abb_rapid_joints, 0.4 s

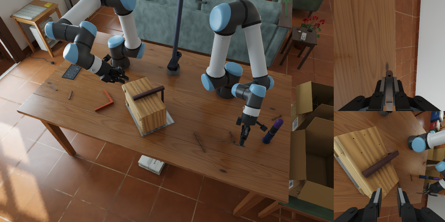R joints 5 12 77 64 55 -24, 522 -106 369, -39 55 -74, -21 73 65, 26. L joints -44 -3 141 170 66 -128, 540 556 161, 63 3 -77, 78 -3 63, 11. Camera 1204 375 1169, -57 -20 -80, -34 94 0
T_ROB_R: MoveAbsJ [5.0,11.9,76.7,63.8,54.6,-24.1], vmax, fine, tool0;
T_ROB_R: g_MoveTo 26.1;
T_ROB_L: MoveAbsJ [-43.9,-2.8,141.2,169.9,65.6,-128.0], vmax, fine, tool0;
T_ROB_L: g_MoveTo 10.9;

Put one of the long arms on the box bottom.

T_ROB_R: MoveAbsJ [8.1,22.5,68.1,50.5,43.9,-39.2], vmax, fine, tool0;
T_ROB_L: MoveAbsJ [-41.8,-7.4,150.7,187.0,54.0,-121.4], vmax, fine, tool0;
T_ROB_L: g_MoveTo 0.0;
